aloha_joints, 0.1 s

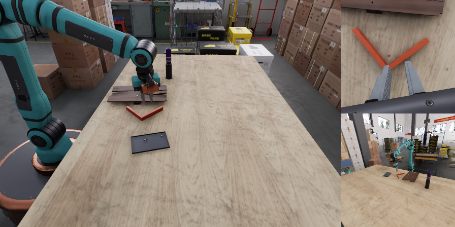R joints 15 -1 113 9 73 61, 598 -107 97, -2 17 -99, 98 19 1, 25. Base. Camera 601 -898 572, 10 81 -58, 99 -14 -1
[0.260, -0.023, 1.964, 0.165, 1.274, 1.064, 0.23, 0.000, 0.000, 0.000]

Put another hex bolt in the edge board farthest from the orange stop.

[0.400, 0.017, 1.948, 0.373, 1.283, 1.194, 0.23, 0.000, 0.000, 0.000]
